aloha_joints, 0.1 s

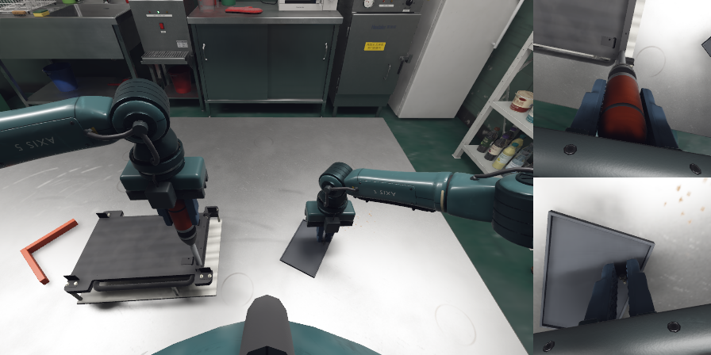R joints 71 26 -103 72 -99 67 49, 498 -153 778, -4 -1 -100, 2 -100 1, 12. L joints 84 44 -83 118 -92 94 76, 388 150 1008, 0 0 -100, 3 -100 0, 34. Torso joints 441. Base. Head 0 44. Camera 111 0 1372, 72 0 -69, 0 -100 0
[1.469, 0.775, -1.451, 2.064, -1.611, 1.648, 1.318, 0.31, 1.232, 0.454, -1.792, 1.255, -1.736, 1.163, 0.850, 0.11, 0.441, 0.000, 0.000, 0.000, 0.001, 0.767]

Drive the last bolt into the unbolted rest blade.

[1.467, 0.774, -1.452, 2.064, -1.613, 1.647, 1.319, 0.22, 1.224, 0.453, -1.792, 1.250, -1.737, 1.149, 0.845, 0.10, 0.440, 0.000, 0.000, 0.000, 0.001, 0.766]
